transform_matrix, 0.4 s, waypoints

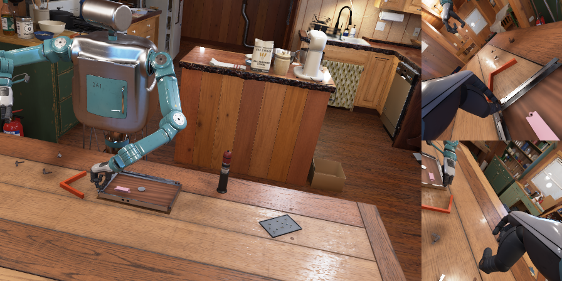R 464 -266 243, 0 -1 -100, 87 49 0, 21, tips 16 21 107, 17 72 107, 6 43 74. L 508 132 50, -1 -13 -99, 0 99 -13, 0, tips 15 -37 125, 16 -55 126, 7 -45 64. Base. Camera 1674 671 911, -89 -9 -44, -16 98 12
right matrix: -0.489 0.872 0.004 0.464 0.872 0.489 -0.012 -0.266 -0.013 -0.002 -1.000 0.243; gripper: 0.021; thumb: 0.016 0.021 0.107; index: 0.017 0.072 0.107; middle: 0.006 0.043 0.074
left matrix: -1.000 -0.003 -0.013 0.508 -0.001 0.992 -0.129 0.132 0.013 -0.129 -0.992 0.050; gripper: 0.000; thumb: 0.015 -0.037 0.125; index: 0.016 -0.055 0.126; middle: 0.007 -0.045 0.064
base: 0.000 0.000 0.000

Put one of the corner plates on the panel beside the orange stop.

right matrix: -0.489 0.872 0.004 0.464 0.872 0.489 -0.012 -0.265 -0.013 -0.002 -1.000 0.243; gripper: 0.022; thumb: 0.016 0.021 0.106; middle: 0.006 0.043 0.073
left matrix: -1.000 -0.003 -0.012 0.508 -0.001 0.992 -0.128 0.132 0.013 -0.128 -0.992 0.048; thumb: 0.016 -0.044 0.123; index: 0.017 -0.047 0.124
